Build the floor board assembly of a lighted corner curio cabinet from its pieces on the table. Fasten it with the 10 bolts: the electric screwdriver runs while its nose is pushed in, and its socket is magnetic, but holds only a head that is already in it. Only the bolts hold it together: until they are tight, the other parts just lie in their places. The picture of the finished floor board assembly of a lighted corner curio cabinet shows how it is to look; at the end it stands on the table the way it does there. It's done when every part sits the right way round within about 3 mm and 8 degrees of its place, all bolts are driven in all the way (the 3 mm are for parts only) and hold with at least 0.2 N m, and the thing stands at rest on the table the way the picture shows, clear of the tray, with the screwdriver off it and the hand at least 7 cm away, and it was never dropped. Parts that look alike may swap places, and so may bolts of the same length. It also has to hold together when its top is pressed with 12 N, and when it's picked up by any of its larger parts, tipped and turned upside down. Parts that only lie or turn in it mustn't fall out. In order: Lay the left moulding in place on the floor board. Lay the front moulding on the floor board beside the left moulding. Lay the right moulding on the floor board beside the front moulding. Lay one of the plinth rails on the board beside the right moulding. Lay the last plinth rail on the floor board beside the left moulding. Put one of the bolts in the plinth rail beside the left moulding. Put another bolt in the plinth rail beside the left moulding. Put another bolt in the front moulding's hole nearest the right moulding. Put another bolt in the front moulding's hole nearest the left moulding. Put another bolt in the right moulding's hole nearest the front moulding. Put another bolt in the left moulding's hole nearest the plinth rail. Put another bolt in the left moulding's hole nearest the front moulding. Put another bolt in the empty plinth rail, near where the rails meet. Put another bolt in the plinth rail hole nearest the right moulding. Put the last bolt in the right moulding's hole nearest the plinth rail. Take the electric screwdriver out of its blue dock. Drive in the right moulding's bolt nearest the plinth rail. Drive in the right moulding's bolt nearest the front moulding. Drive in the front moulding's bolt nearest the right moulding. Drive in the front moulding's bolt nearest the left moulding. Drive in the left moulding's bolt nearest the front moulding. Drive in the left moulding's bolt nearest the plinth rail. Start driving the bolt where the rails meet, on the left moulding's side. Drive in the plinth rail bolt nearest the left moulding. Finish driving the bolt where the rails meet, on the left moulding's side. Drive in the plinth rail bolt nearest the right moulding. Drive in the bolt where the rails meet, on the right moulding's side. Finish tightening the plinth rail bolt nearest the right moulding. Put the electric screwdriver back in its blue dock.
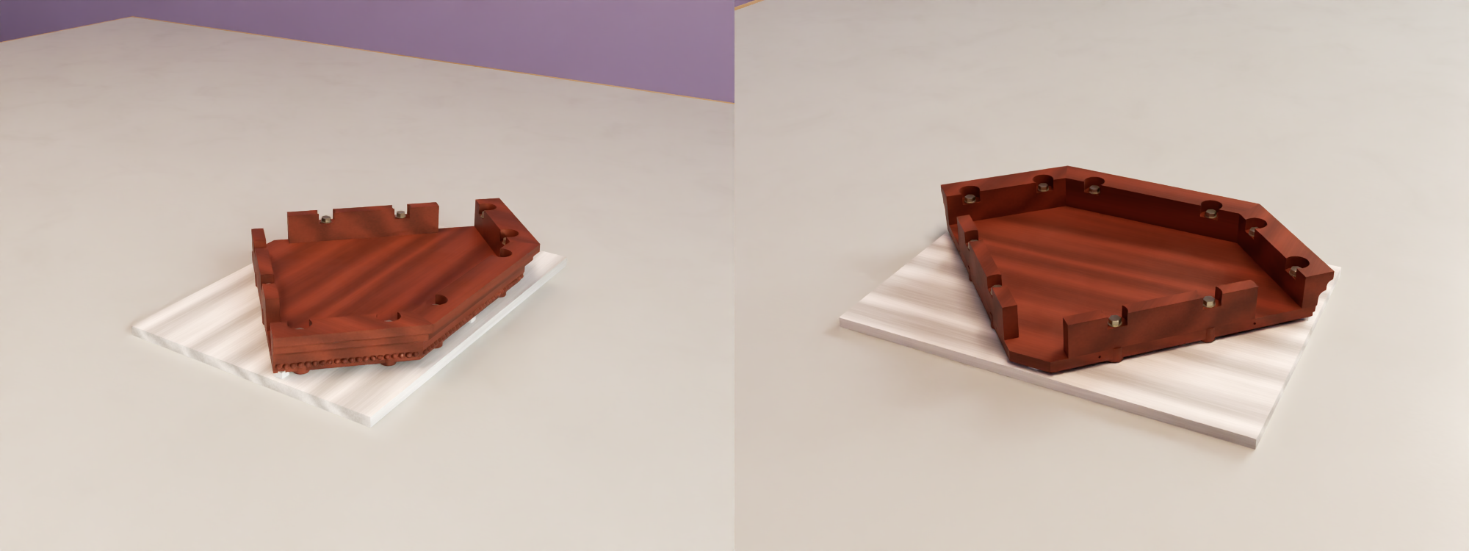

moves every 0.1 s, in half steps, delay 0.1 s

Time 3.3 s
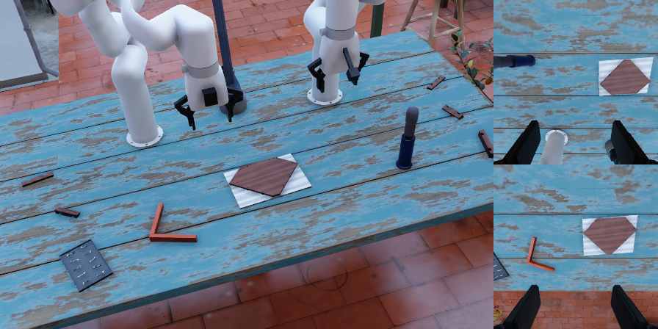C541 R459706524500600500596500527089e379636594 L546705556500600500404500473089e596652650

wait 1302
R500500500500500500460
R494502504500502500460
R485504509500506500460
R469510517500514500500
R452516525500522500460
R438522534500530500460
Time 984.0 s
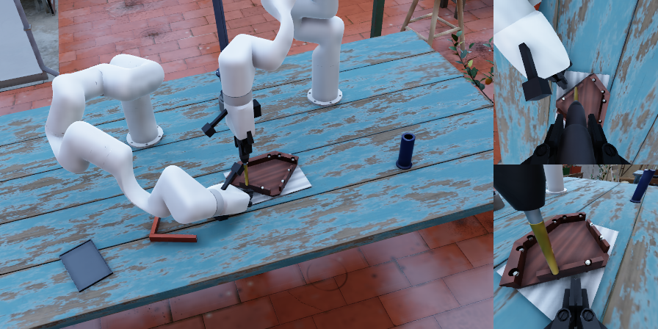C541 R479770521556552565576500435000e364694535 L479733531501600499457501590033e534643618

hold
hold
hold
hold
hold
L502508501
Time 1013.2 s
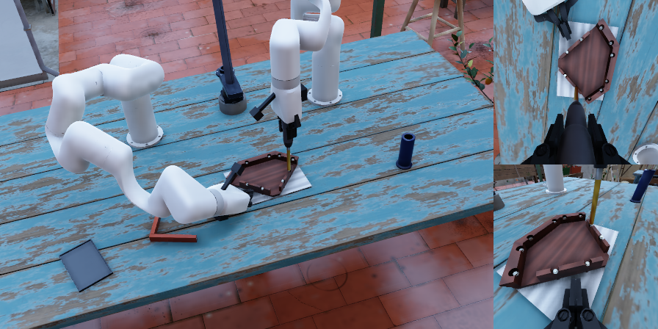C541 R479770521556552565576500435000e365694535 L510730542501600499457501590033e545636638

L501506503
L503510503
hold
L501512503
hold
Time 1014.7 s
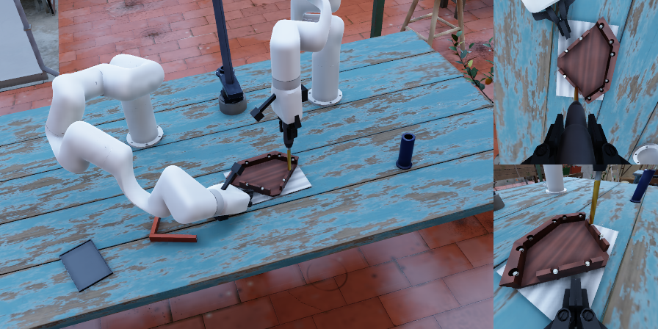C541 R479770521556552565576500435000e365694535 L511731543501600499457501590033e545636638

hold
L502510501
hold
hold
hold
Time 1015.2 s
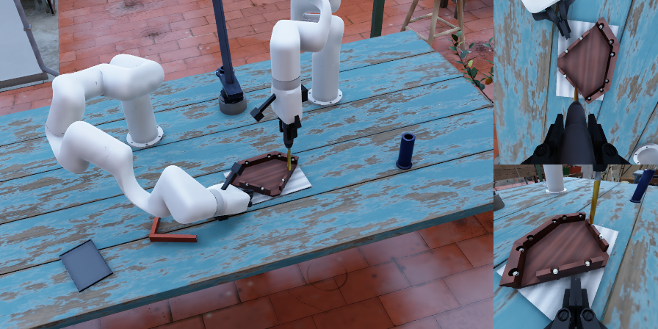C541 R479770521556552565576500435000e365694535 L511731543501600499457501590033e545636638

hold
L501510503
hold
hold
hold
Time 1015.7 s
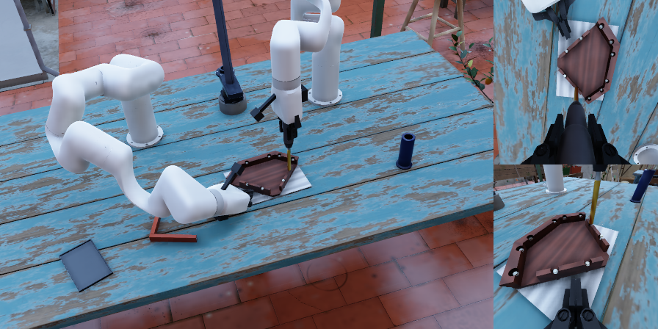C541 R479770521556552565576500435000e365694535 L511731543500600499457501590033e545636638

hold
hold
hold
hold
hold
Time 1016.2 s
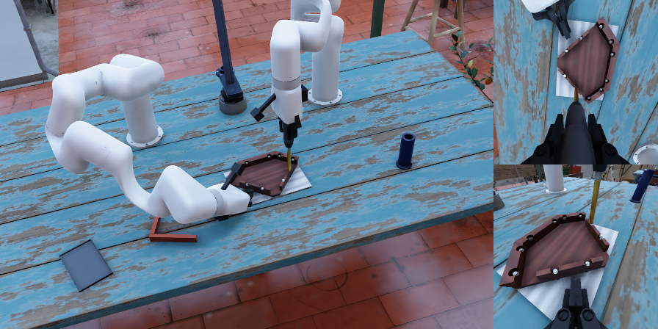C541 R479770521556552565576500435000e365694535 L511731543500600499457501590033e545636638

hold
hold
L500508500
L500504500
L501498498
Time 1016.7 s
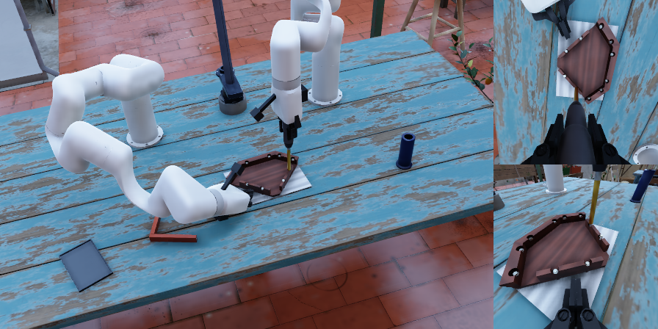C541 R479770521556552565576500435000e365694535 L510731543500600499457501590033e545636638

L499496497
L501494498
hold
hold
hold
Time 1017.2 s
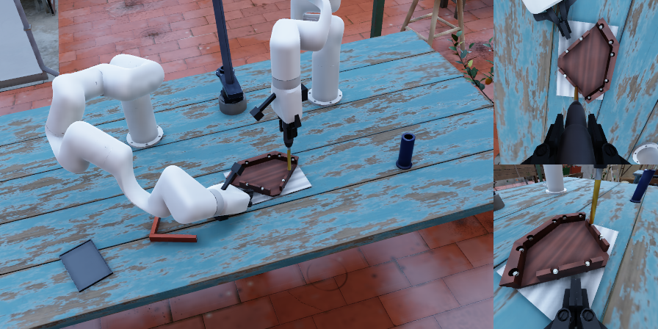C541 R479770521556552565576500435000e365694535 L511730542501600499457501590033e545636638

L501496498
hold
hold
hold
hold
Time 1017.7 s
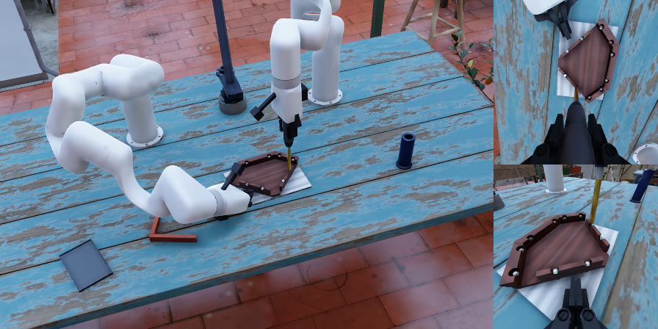C541 R479770521556552565576500435000e365694535 L511730542501600499457501590033e545636638

hold
hold
hold
hold
hold
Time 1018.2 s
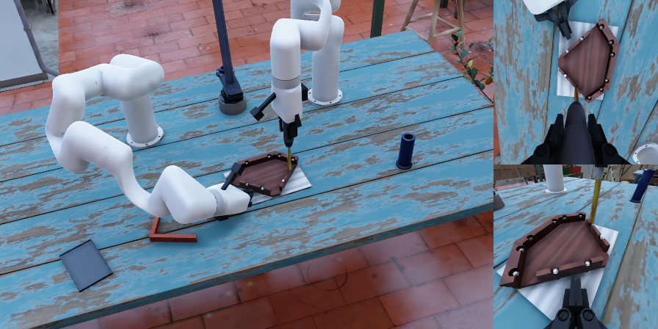C541 R479770521556552565576500435000e365694535 L511730542501600499457501590033e545636638

hold
hold
hold
hold
hold
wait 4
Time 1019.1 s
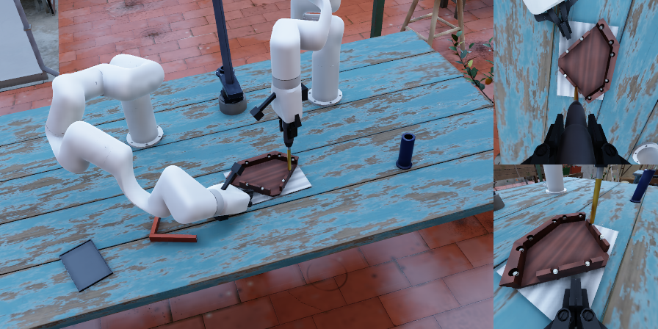C541 R479770521556552565576500435000e365694535 L511730542501600499457501590033e545636638

hold
hold
hold
hold
hold
hold
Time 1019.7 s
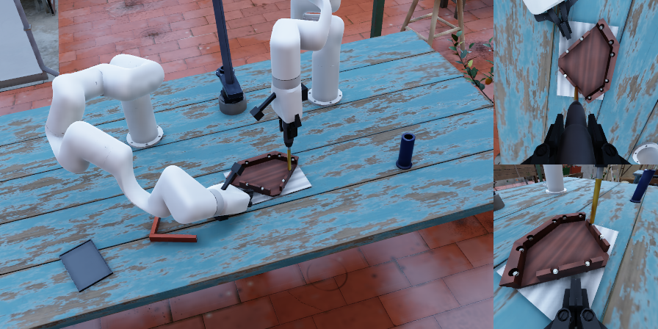C541 R479770521556552565576500435000e365694535 L511730542501600499457501590033e545636638

hold
hold
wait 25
L498500499
hold
L499502497
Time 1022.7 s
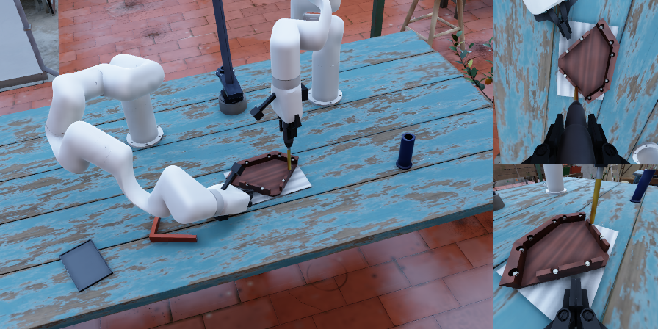C541 R479770521556552565576500435000e365694535 L511730542501600499457501590033e545636638

hold
L501500498
hold
hold
hold
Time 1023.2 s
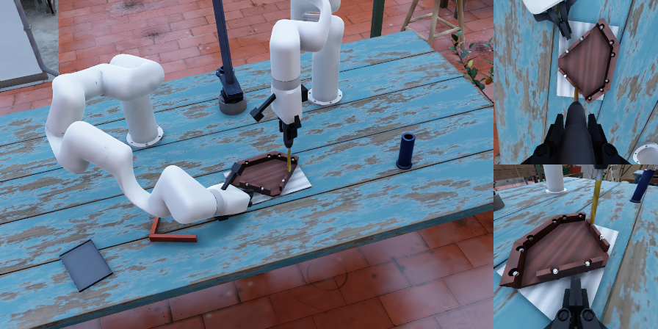C541 R479770521556552565576500435000e365694535 L510730542501600500457500590033e545636638

hold
L500500500
hold
hold
hold
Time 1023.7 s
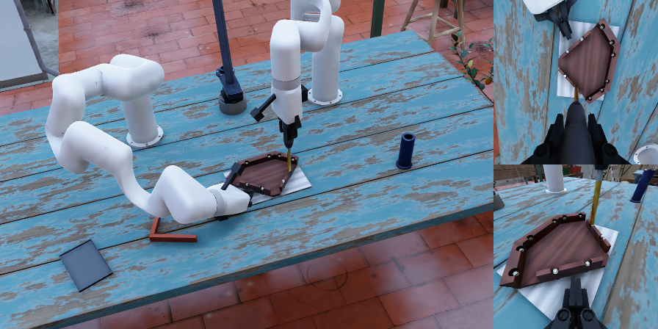C541 R479770521556552565576500435000e365694535 L511730542501600499457501590033e545636638

hold
hold
L500496500
hold
L501498498
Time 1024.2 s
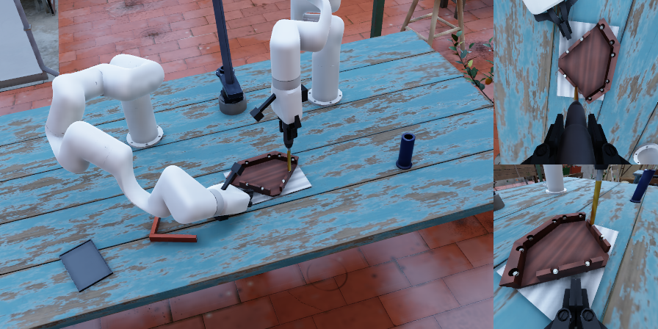C541 R479770521556552565576500435000e365694535 L510730542501600499457501590033e545636638

hold
L500500500
hold
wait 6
L500500500
L500502500
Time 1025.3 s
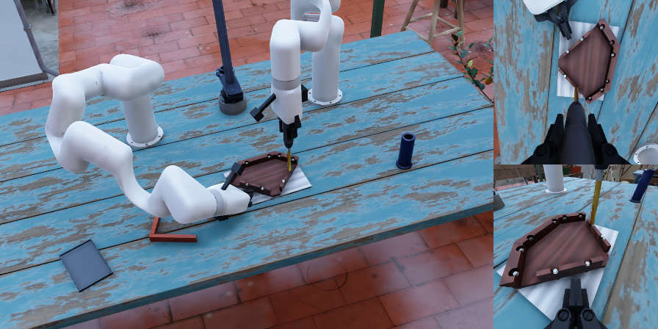C541 R479770521556552565576500435000e365694535 L510730542501600499457501590033e545636638

L501504503
L501504503
L501508503
L501510503
L501512503
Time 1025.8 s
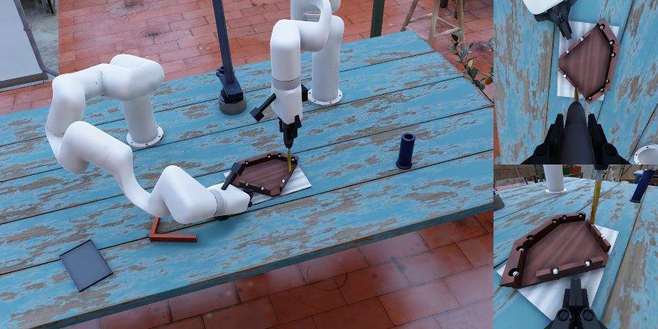C541 R479770521556552565576500435000e365694535 L511730542500600499457501590033e545636638

L501514503
L501514503
hold
L500512504
hold
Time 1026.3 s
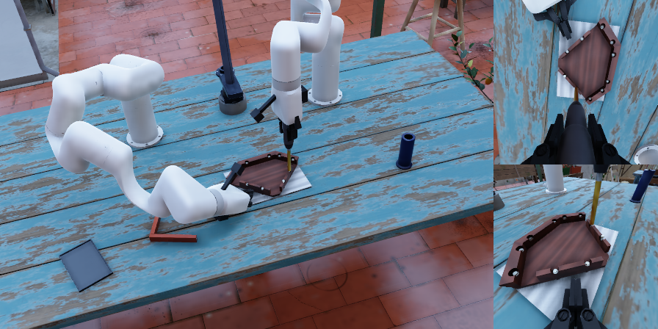C541 R479770521556552565576500435000e365694535 L511731542500600499457501590033e545636638

hold
hold
hold
hold
hold
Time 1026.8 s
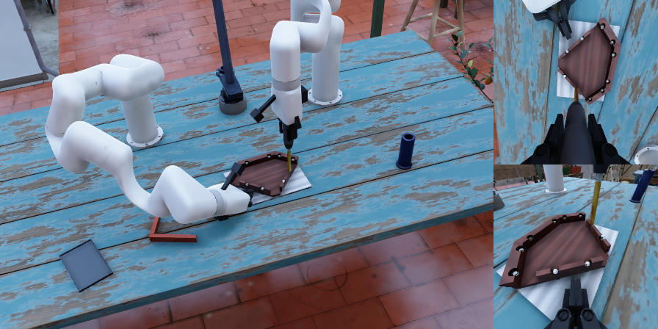C541 R479770521556552565576500435000e365694535 L510731542501600499457501590033e545636638

hold
hold
hold
hold
hold
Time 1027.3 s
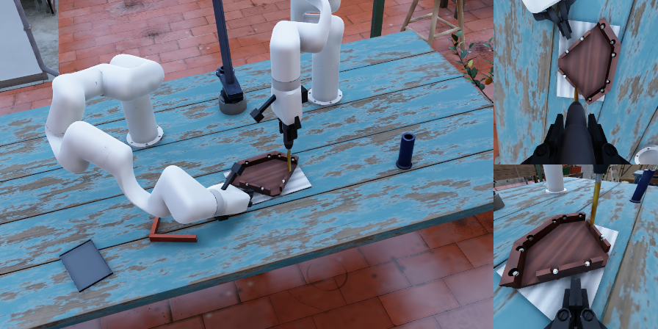C541 R479770521556552565576500435000e365694535 L510731542501600499457501590033e545636638

L501512503
hold
hold
hold
hold
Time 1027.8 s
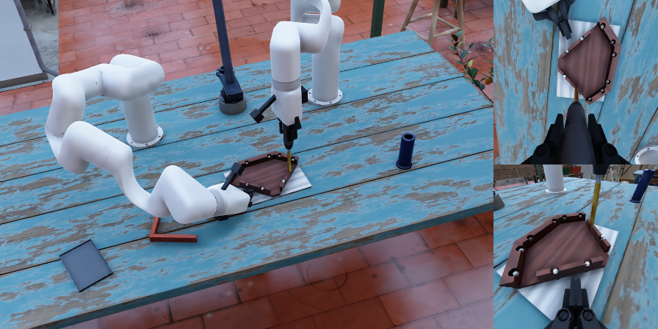C541 R479770521556552565576500435000e365694535 L510732542501600499457501590033e545636638

hold
hold
hold
hold
hold
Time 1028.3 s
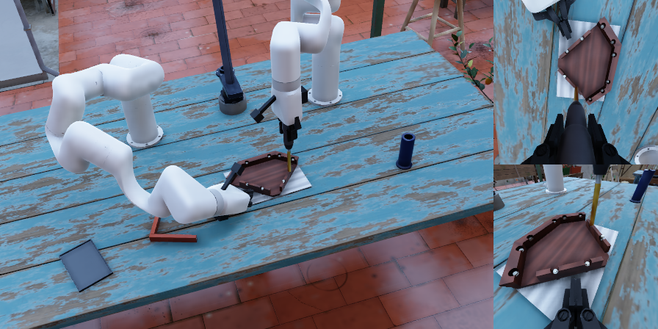C541 R479770521556552565576500435000e365694535 L510732542501600499457501590033e545636638

hold
hold
hold
hold
hold
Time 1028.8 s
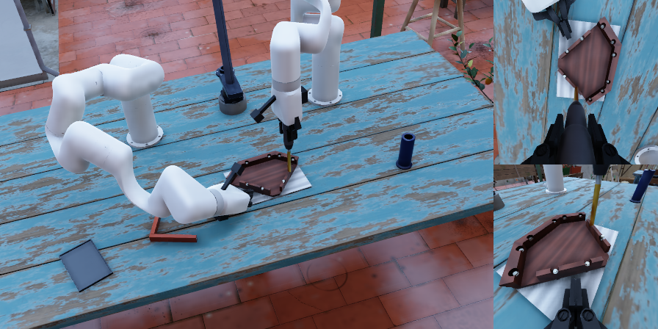C541 R479770521556552565576500435000e365694535 L510732542501600499457501590033e545636638

hold
L501506503
L499502502
L500494500
L498488499
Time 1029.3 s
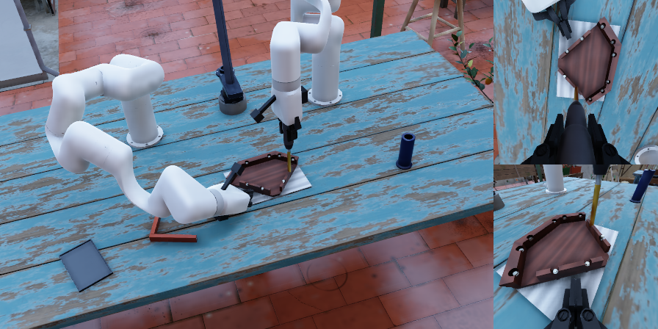C541 R479770521556552565576500435000e365694535 L510732542501600499457501590033e545636638

L499480497
L497472497
L499476497
L497482492
L487486475
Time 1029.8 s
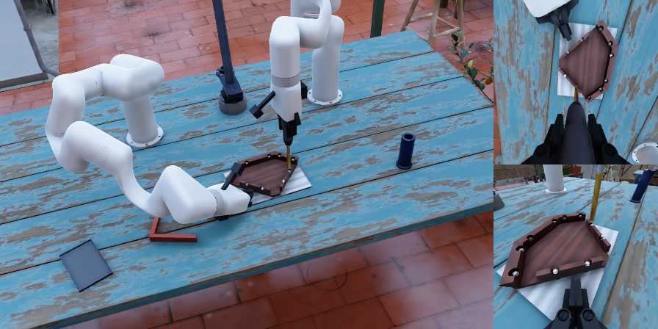C541 R479770521556552565576500435000e365694535 L510728542501600499457501590033e545636639

L477494457
L471504451
L473506451
L481506468
L490502483
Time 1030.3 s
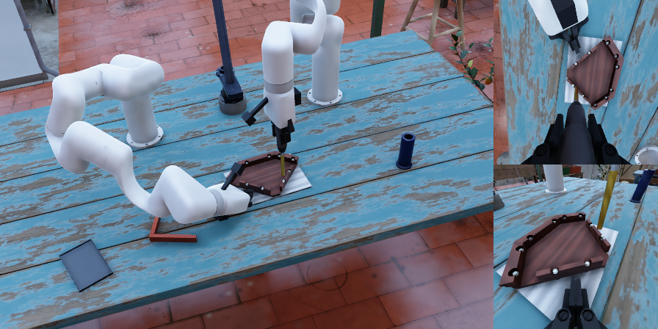C541 R479770521556552565576500435000e365694535 L505727532501600500457501590033e542638628

hold
L498500499
hold
hold
hold
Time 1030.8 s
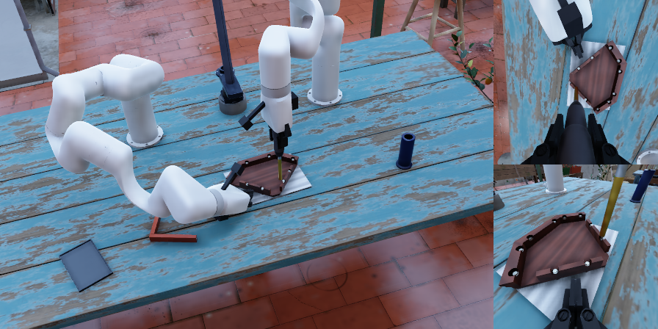C541 R479770521556552565576500435000e365694535 L503727530501600499457501590033e541639626

hold
hold
hold
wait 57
L501498498
L508494491
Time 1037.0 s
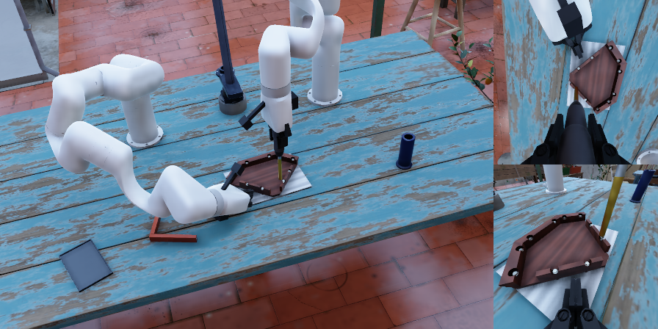C541 R479770521556552565576500435000e365694535 L503727530501600499457501590033e541639626

L518492484
L520494483
L514500487
L505506493
L503508497
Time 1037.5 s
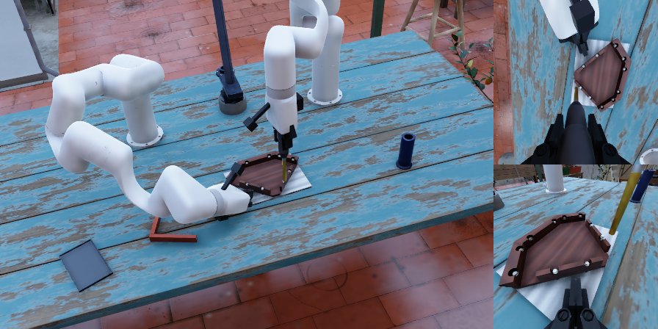C541 R479770521556552565576500435000e365694535 L506726527500600499457501590033e541639625

L498510499
L497512501
L499510502
L500510500
L501510498
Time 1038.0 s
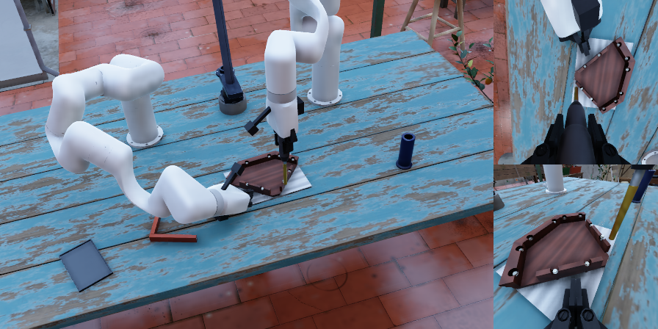C541 R480770521556552565576500435000e365694535 L507729526501600499457501590033e541639624

L502512501
L502510501
L500512500
L501512498
L500510500
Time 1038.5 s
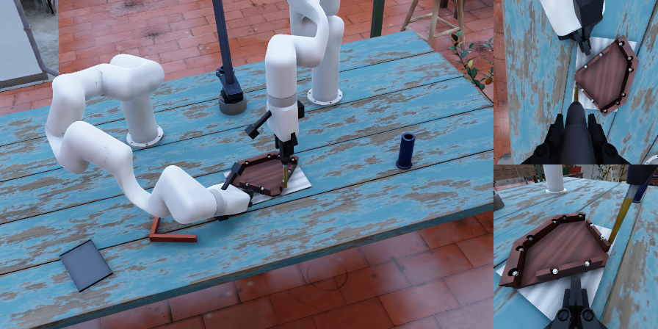C541 R480770521556552565576500435000e365694535 L507733526501600499457501590033e541640623

L500506500
hold
hold
L498498499
L497498501
L496498500
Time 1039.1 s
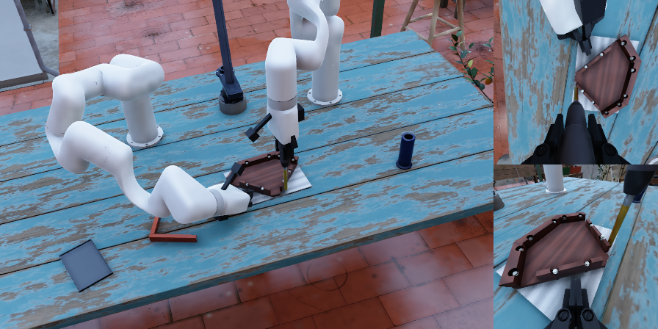C541 R480770521556552565576500435000e365694535 L507735526501600499457501590033e541640622

hold
L496498500
hold
L497500503
hold
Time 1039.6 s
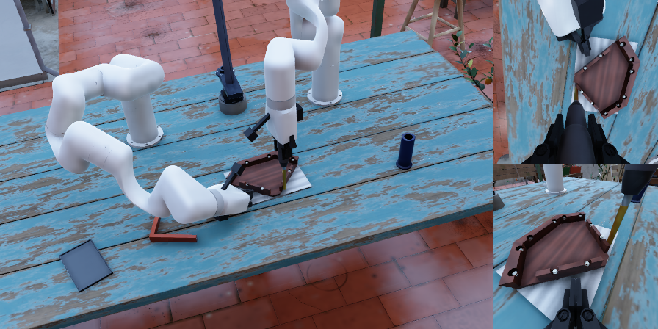C541 R480770521556552565576500435000e365694535 L506734527501600499457501590033e541640622

hold
hold
hold
hold
hold
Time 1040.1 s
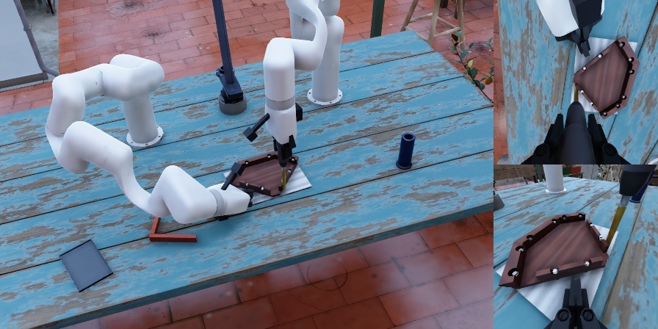C541 R480770521556552565576500435000e365694535 L506735527501600499457501590033e541640622

hold
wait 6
L501498498
L501494498
L503488497
L503478497
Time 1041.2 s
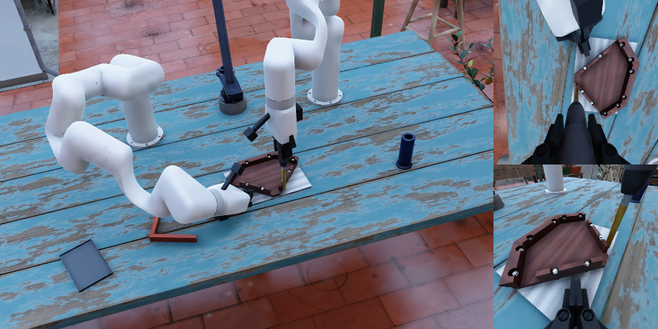C541 R480770521556552565576500435000e365694535 L506734527501600499457501590033e541640622

L503470499
L500466500
L497470503
L495478507
L490492513
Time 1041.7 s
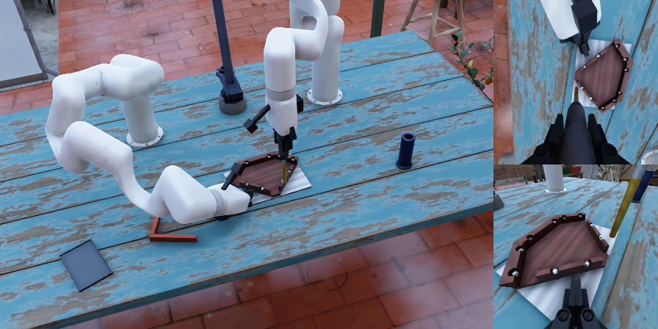C541 R480770521556552565576500435000e365694535 L506727527500600499457501590033e541639624

L487502514
L486506512
L490504509
hold
hold
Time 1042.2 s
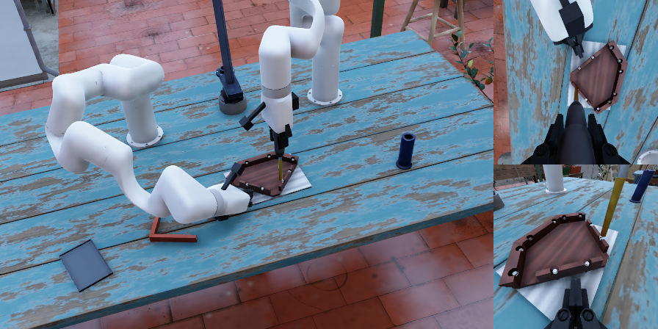C541 R480770521556552565576500435000e365694535 L503728530501600499457501590033e541639626

hold
hold
hold
hold
hold
hold
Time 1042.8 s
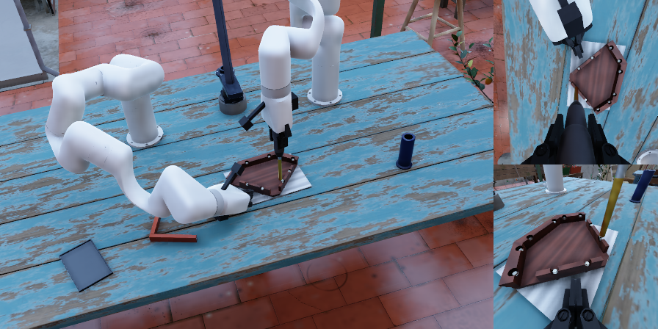C541 R480770521556552565576500435000e365694535 L503728530501600499457501590033e541639626

hold
hold
hold
hold
hold
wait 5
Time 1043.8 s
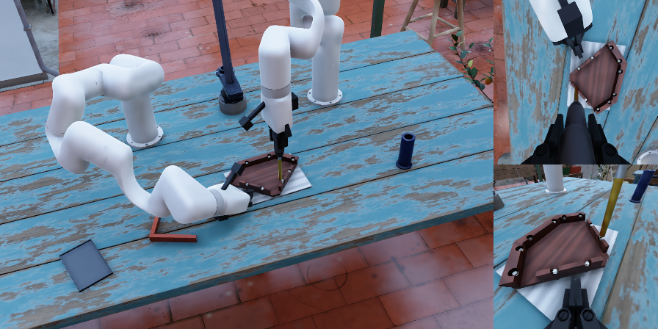C541 R480770521556552565576500435000e365694535 L503728530501600499457501590033e541639626

hold
hold
hold
hold
hold
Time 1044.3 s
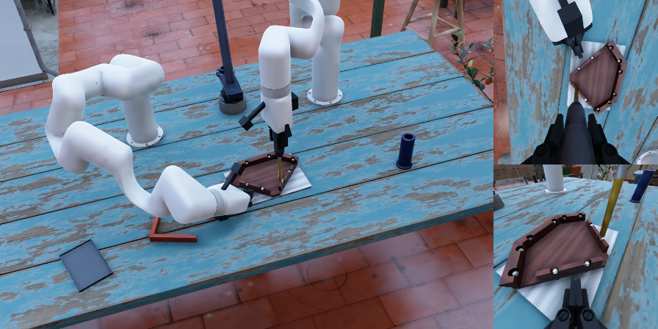C541 R480770521556552565576500435000e365694535 L503728530501600499457501590033e541639626

hold
hold
hold
hold
hold
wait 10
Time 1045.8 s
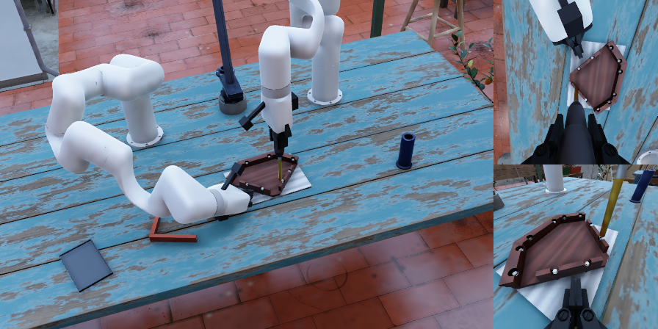C541 R480770521556552565576500435000e365694535 L503728530501600499457501590033e541639626

hold
hold
hold
hold
hold
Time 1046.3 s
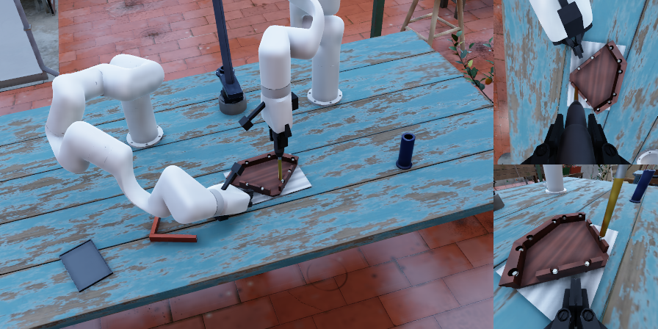C541 R480770521556552565576500435000e365694535 L503728530501600499457501590033e541639626

hold
hold
hold
hold
hold
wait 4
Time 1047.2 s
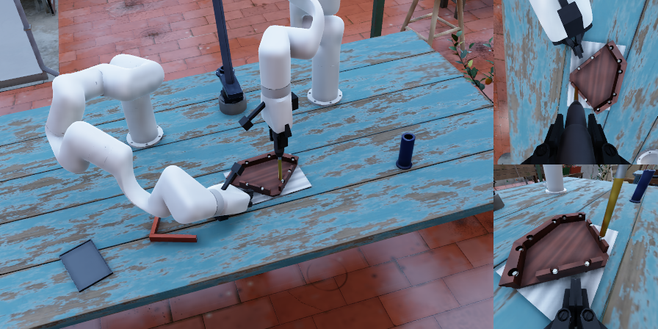C541 R480770521556552565576500435000e365694535 L503728530501600499457501590033e541639626

hold
hold
hold
hold
hold
L504500502
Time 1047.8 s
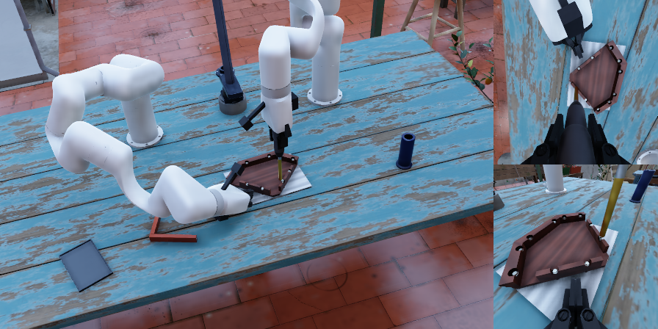C541 R480770521556552565576500435000e365694535 L503728530501600499457501590033e541639626

L507502505
L508506506
L507508505
L506506502
L502502501
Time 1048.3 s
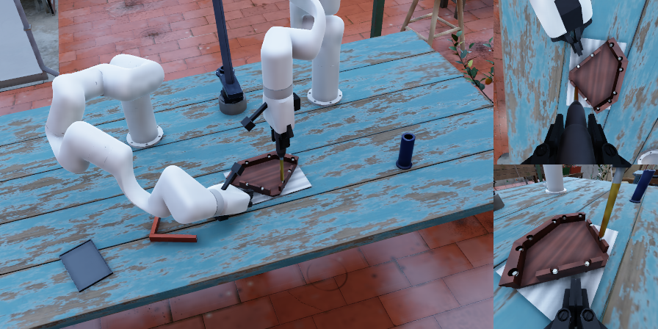C541 R480770521556552565576500435000e365694535 L505729531501600499457501590033e542638627

hold
hold
L500500500
hold
hold
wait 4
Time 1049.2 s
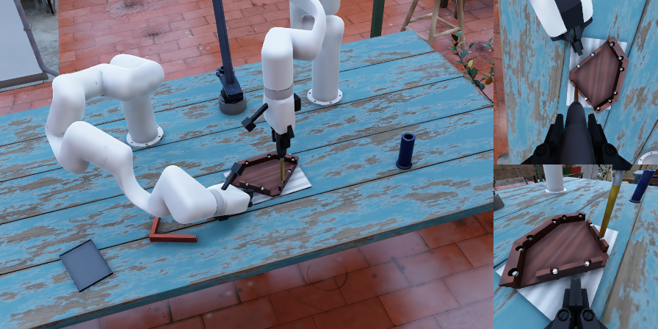C541 R480770521556552565576500435000e365694535 L505730531501600499457501590033e542638627

L500500500
L500502500
L501504503
L501506503
L502508501
